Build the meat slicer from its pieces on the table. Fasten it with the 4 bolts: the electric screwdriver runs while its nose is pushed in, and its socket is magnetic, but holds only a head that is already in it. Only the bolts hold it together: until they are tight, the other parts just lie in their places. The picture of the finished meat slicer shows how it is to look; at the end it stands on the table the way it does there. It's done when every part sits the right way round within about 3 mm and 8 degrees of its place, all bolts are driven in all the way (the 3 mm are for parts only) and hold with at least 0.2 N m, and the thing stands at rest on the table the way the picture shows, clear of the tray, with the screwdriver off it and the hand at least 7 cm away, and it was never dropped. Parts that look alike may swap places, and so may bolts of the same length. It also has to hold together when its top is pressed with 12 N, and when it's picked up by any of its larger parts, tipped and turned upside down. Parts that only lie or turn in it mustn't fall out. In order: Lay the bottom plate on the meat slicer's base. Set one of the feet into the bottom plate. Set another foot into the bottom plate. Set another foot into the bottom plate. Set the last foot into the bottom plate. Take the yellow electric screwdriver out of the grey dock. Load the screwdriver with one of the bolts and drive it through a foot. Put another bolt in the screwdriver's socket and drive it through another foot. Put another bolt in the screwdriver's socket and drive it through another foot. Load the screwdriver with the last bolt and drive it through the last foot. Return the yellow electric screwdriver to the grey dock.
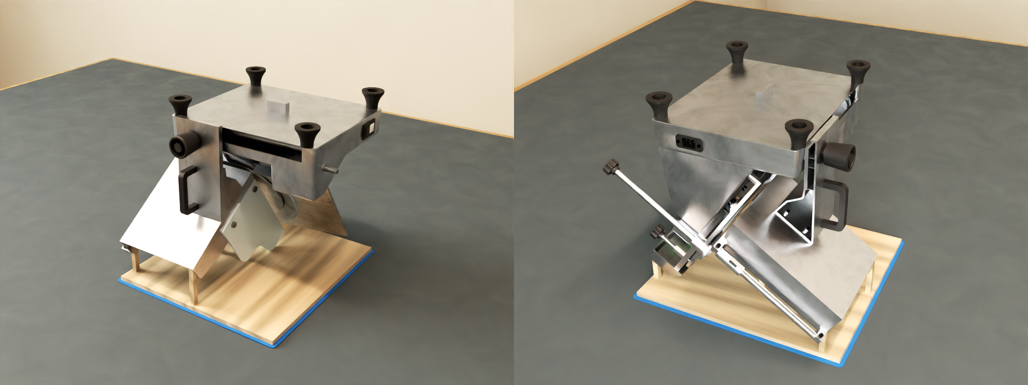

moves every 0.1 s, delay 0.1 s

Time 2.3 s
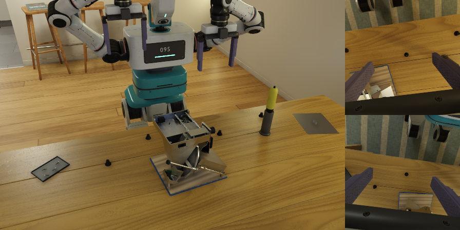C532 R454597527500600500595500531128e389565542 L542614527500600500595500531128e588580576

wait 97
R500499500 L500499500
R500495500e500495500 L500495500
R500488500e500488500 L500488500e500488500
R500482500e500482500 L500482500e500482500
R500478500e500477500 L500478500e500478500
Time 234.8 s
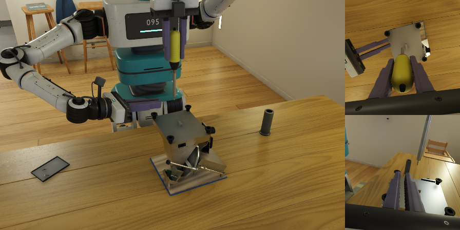C532 R485620464585521549550500413010e369587474 L500580460501600500595500530034e554531508

R450520492491499516500 L496520459
R450521494491499516500 L497520463
R450521494491499516500 L498520468
R451521493491499516500 L499516476
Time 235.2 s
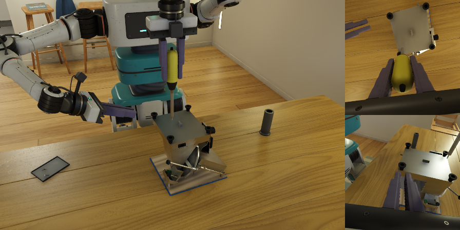C532 R463628460577546544550500413010e359579481 L498589443500600500595499530034e543538501

R451523493491499516500 L499513485
R451524493490499516500 L499508492
R450524494490500517500 L499504497
R449525495490500517500 L500502499
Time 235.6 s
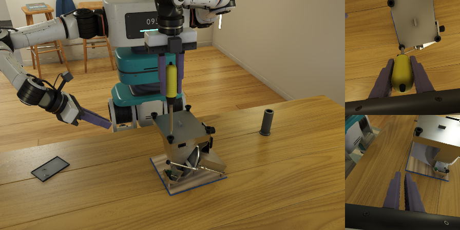C532 R442638457563569536550500414010e352576489 L497595436501600500595500530034e537543498

R450526494491500516500
R450526494491499516500
R450525495491499516500
R450525496490500516500
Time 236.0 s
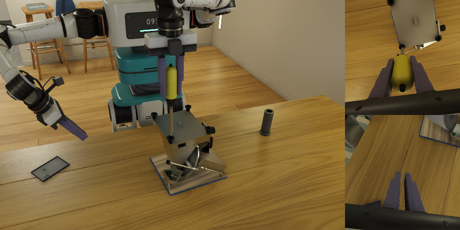C532 R419649455544586525551500414010e347574497 L497596436501600499595500530034e537543498

R450527497490500516500
R451529497491500516500
R452529497491500516500
R456528496491499515500
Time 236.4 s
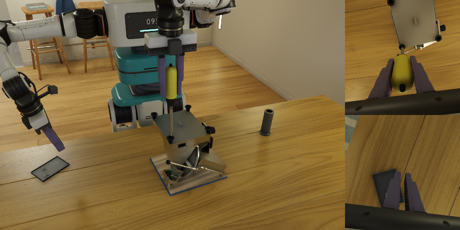C532 R398661454522597512551500414010e343574505 L497596436501600499595500530034e537543498

R463527496493499513500
R472524496495500509500
R480520497496500506500
R487515499497500504500
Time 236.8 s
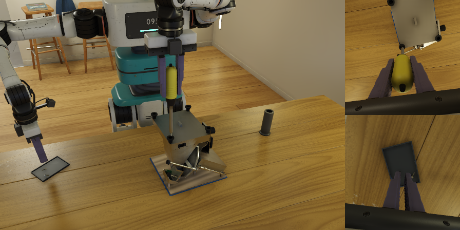C532 R381673452504600502551500414010e342574508 L497596436501600499595500530034e537543498

R494509499
R498505499
hold
hold
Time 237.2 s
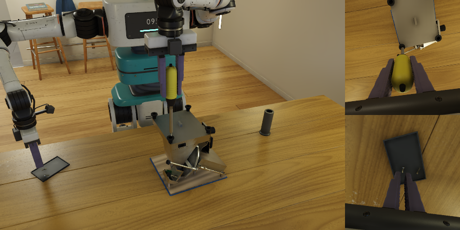C532 R378677451500600500551500414010e342574508 L497596436501600499595500530034e537543498

hold
R500500500
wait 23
L500500500
L499502500
L499504500
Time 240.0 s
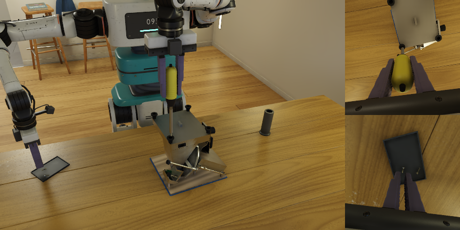C532 R378678451500600500551500414010e342574508 L497596436501600499595500530034e537543498

L499506500
L500507500
L499507500
L499506500
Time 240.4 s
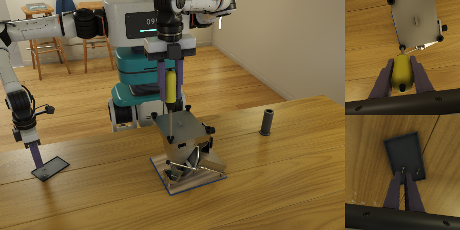C532 R378678451500600500551500414010e342574508 L497599436501600499595500530034e538544498

L500505500
L501503500
hold
L500501500
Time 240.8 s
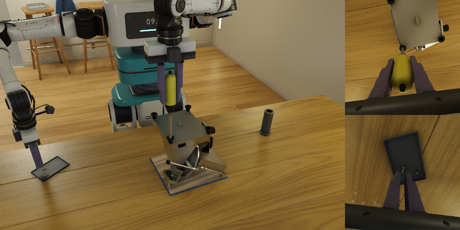C532 R378678451500600500551500414010e342574508 L497601436500600499595500530034e538545497

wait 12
L501499500
L501497500
hold
hold
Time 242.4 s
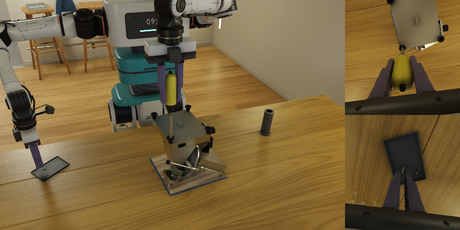C532 R378678451500600500551500414010e342574508 L497601436501600499595500530034e538545497

hold
L500500500
L500501500
L500502500
hold
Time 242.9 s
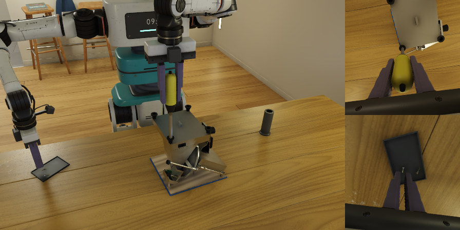C532 R378678451500600500551500414010e342574508 L497601436501600499595500530034e538545497

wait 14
L500500500
L500497500
hold
L500497501
hold
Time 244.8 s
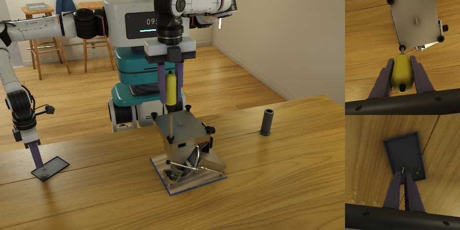C532 R378678451500600500551500414010e342574508 L497601436501600499595500530034e538545497

L500500500
L500501500
L500502500
L500501500
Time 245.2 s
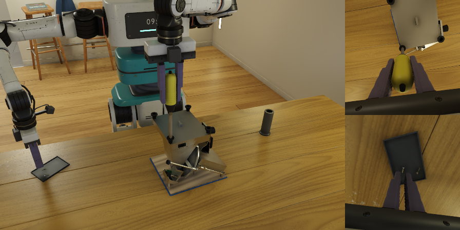C532 R378678451500600500551500414010e342574508 L497601436501600499595500530034e539545497

L500501500
hold
hold
hold
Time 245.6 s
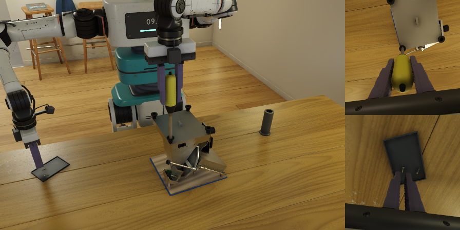C532 R378678451500600500551500414010e342574508 L497602436501600499595500530034e539545497

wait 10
L499499500
hold
L499500500
L499501501
L499501501
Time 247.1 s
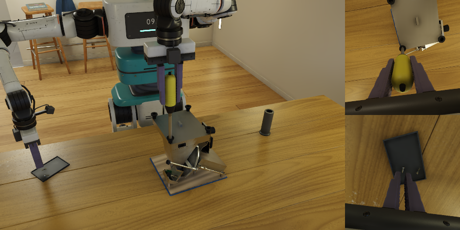C532 R378678451500600500551500414010e342574508 L497602436501600499595500530034e538545497

L500501500
L501501500
L500501500
L500500500
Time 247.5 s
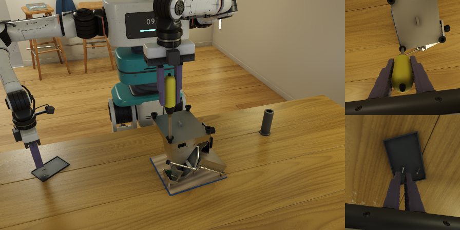C532 R378678451500600500551500414010e342574508 L496603436501600499595500530034e539546497

hold
L500500500
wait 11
L501500501
L500500501
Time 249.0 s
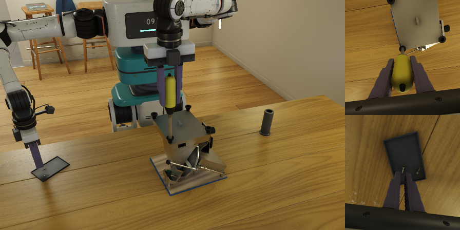C532 R378678451500600500551500414010e342574508 L497603436501600499595500530034e539546497

hold
L499500500
hold
L499500499
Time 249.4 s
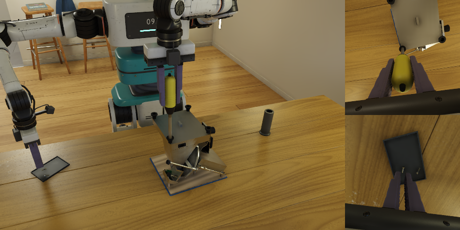C532 R378678451500600500551500414010e342574508 L497603436501600499595500530034e539546497

hold
L500500499
L501500500
hold
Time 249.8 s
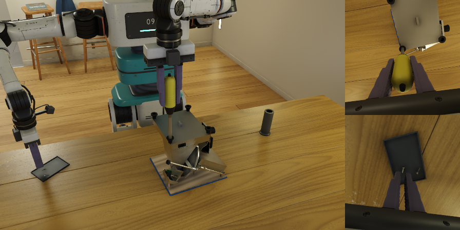C532 R378678451500600500551500414010e342574508 L496603436501600499595499530034e538546497

L501500501
L500500502
L499500502
hold
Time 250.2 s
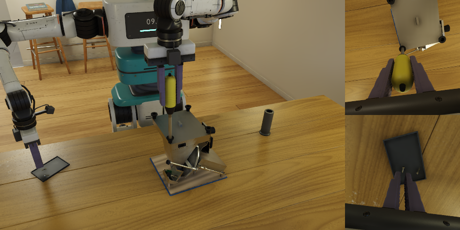C532 R378678451500600500551500414010e342574508 L497603436500600499595500530034e540546497

L498500501
L498500500
L499501499
L501501498
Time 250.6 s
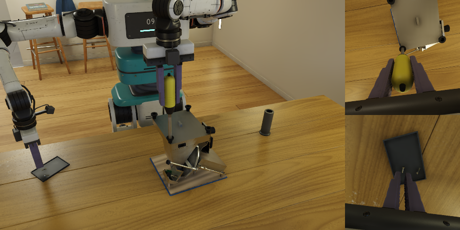C532 R378678451500600500551500414010e342574508 L496603436501600499595499530034e539546497

L502500498
hold
L502500500
L501500501
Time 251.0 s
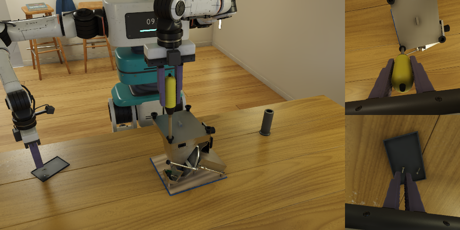C532 R378678451500600500551500414010e342574508 L497603436500600500595500530034e538546497

L500501501
L499501500
hold
hold
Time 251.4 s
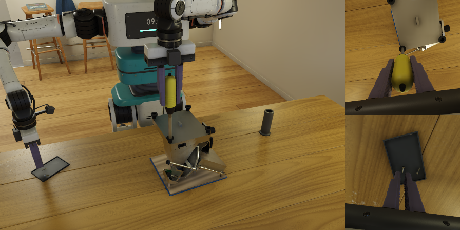C532 R378678451500600500551500414010e342574508 L497603436501600499595500530034e539546497

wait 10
L500503500
L500505500
hold
L500504500
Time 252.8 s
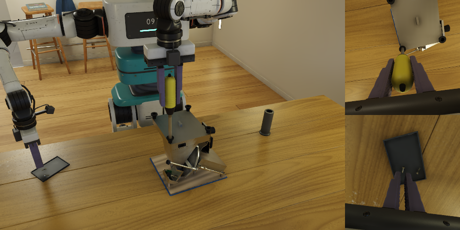C532 R378678451500600500551500414010e342574508 L497603436501600499595500530034e539546497

L500505500
hold
hold
L500505499
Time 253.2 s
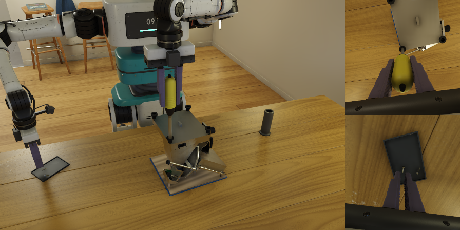C532 R378678451500600500551500414010e342574508 L497604436501600499595500530034e540546497

hold
hold
hold
L500504500
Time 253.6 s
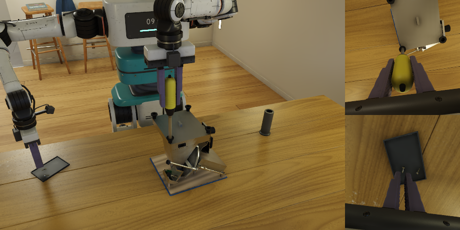C532 R378678452500600500551500414010e342574507 L497604436501600499595500530034e539547497

L500505500
hold
hold
hold
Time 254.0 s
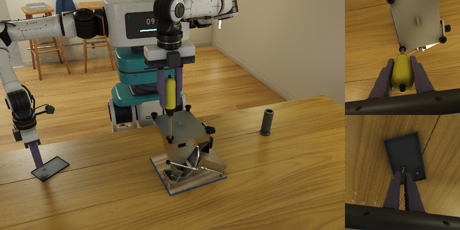C532 R378678452500600500551500414010e342574507 L497604436501600499595500530034e540547497

hold
L500505500
hold
hold
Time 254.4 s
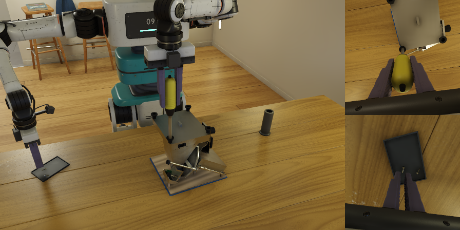C532 R378678451500600500551500414010e342574507 L497604436501600499595500530034e540547497

L500505499
hold
L500505500
hold
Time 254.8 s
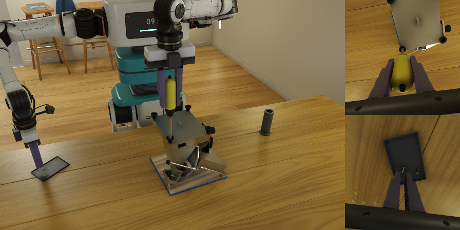C532 R378677452500600500551500414010e342574508 L497605436501600499595500530034e539547497

hold
hold
Le502516495
L500505500
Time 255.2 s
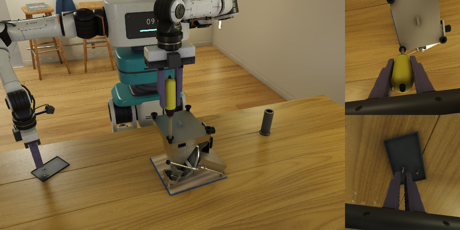C532 R378678451500600500551500414010e342574508 L497605436500600499595500530034e540547497

hold
hold
hold
hold
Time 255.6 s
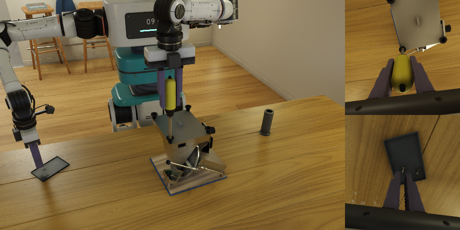C532 R378677452500600500551500414010e342574508 L497605436501600499595500531034e540550496

L500505500
hold
hold
hold
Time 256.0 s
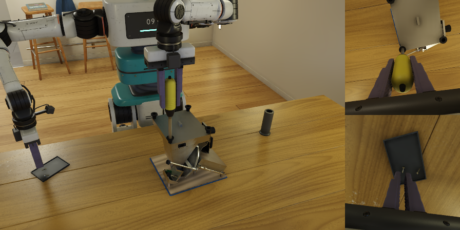C532 R378677451500600500551500414010e342574508 L497605436501600499595500530034e540550496

hold
hold
R500501500
R500503500 L500505499
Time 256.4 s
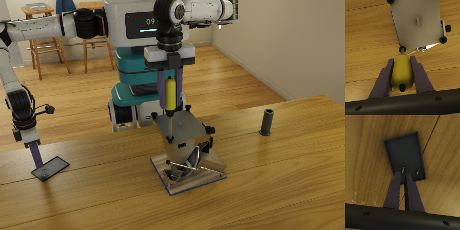C532 R378678451500600500551500414010e342574508 L497605436501600499595500530034e541550496

R500505501
R500508501
R500510500
R499511500 L499505500
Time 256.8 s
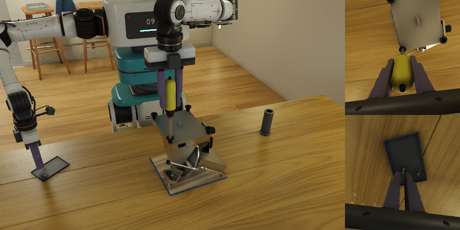C532 R378679452500600500551500414010e343575507 L497605436500600499595500531034e540551496

R499510499
R500508499
R501506499
R500504500 L500505500
